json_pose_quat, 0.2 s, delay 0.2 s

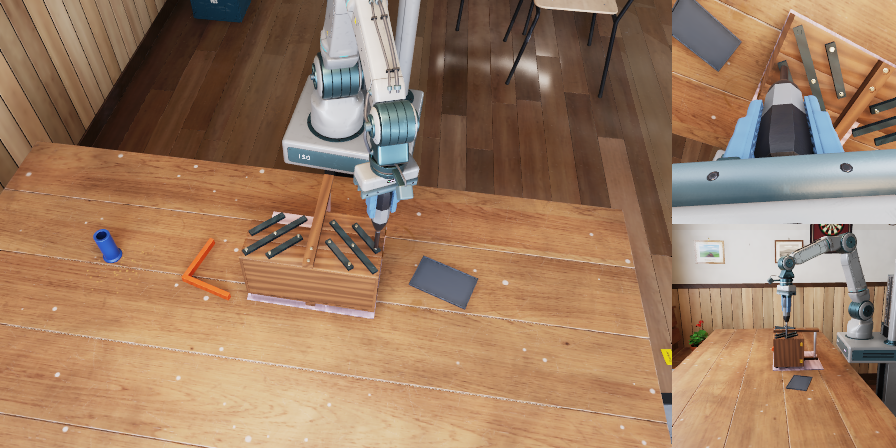R 491 187 1088, 1 -1 -100, 55 -84 2, 34. Base. Camera 1179 246 1937, -59 -13 -80, -22 98 0
{"arm": {"position": [0.491, 0.187, 1.088], "rotation": [0.007, 0.959, 0.284, 0.002], "gripper": 0.034}, "base": [0.000, 0.000, 0.000]}

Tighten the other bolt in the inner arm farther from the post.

{"arm": {"position": [0.490, 0.187, 1.082], "rotation": [0.003, 0.959, 0.285, 0.000], "gripper": 0.024}}
